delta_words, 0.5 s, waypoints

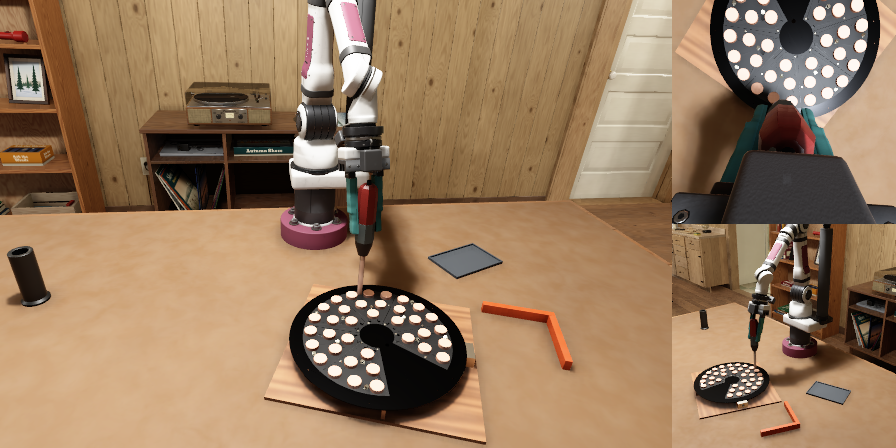R 68 342 667, 8 96 -26, -94 0 -33, 32. Camera 520, 2 46 89, 100 -4 0

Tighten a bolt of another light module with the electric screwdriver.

R down 3 tipaway 0 close 12
